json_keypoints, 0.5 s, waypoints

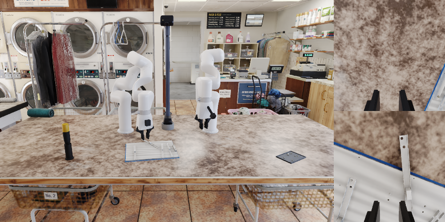R 340 -149 75, 1 0 -100, -51 86 0, 26. L 401 220 170, 0 0 -100, 39 -92 0, 26. Camera 1715 -6 627, -96 0 -27, 0 100 0
{"right": {"points": [339.3, -149.4, 194.8, 352.0, -169.3, 74.9, 328.4, -129.6, 74.7]}, "left": {"points": [400.7, 220.3, 289.7, 410.0, 198.7, 169.7, 391.8, 241.3, 169.6]}}

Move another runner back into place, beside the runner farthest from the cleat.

{"right": {"points": [308.7, -131.2, 187.7, 323.2, -149.6, 67.7, 294.9, -113.1, 67.6]}, "left": {"points": [400.6, 220.3, 289.8, 409.9, 198.8, 169.8, 391.7, 241.3, 169.7]}}
